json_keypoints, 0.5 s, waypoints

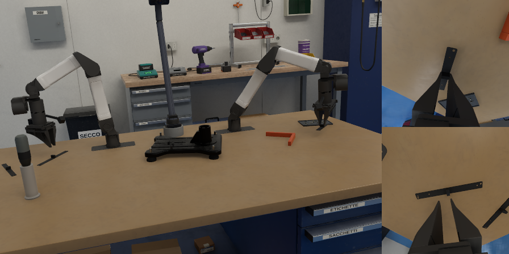R 114 -557 823, 0 0 -100, 85 -53 0, 22. L 314 627 814, -11 12 -99, -78 -62 1, 16. Camera 1686 -300 1251, -94 22 -26, 24 97 -6
{"right": {"points": [114.5, -557.0, 942.6, 96.1, -545.3, 822.7, 132.0, -567.9, 822.5]}, "left": {"points": [326.9, 611.7, 932.0, 299.7, 615.3, 813.8, 328.3, 638.0, 813.5]}}

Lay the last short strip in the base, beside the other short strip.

{"right": {"points": [114.5, -557.0, 942.7, 96.1, -545.4, 822.8, 132.0, -567.9, 822.6]}, "left": {"points": [346.4, 574.6, 1022.4, 330.9, 591.7, 903.9, 354.5, 603.4, 905.5]}}
